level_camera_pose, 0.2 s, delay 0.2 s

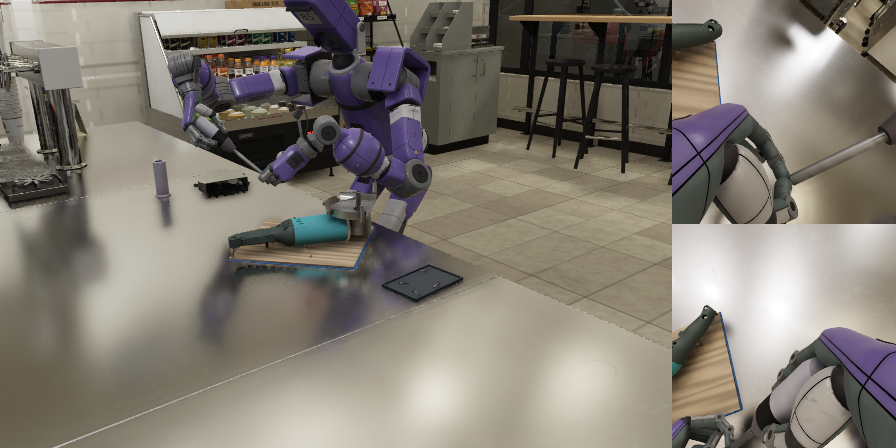R -328 350 1656, 75 66 -6, -56 58 -59, 29, tips 16 23 124, 24 67 125, 7 68 125, -10 43 55. L -214 460 1654, -69 50 52, 36 -39 85, 0, tips 18 -39 106, 20 -51 108, 6 -45 63, -10 -43 56. Base. Camera 572, -1 34 94, 100 2 0
R418587664575566494444558441029t500500500i500500500m500500500r500500500 L446615663431550552536461585000t500500500i500500500m500500500r500500500 B500500500

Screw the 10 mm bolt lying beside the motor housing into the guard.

R418588664575566494444558441014t504529490i497482494m499486495 L446615664430550552536461585006t500508501i499489500m500501503r500501503
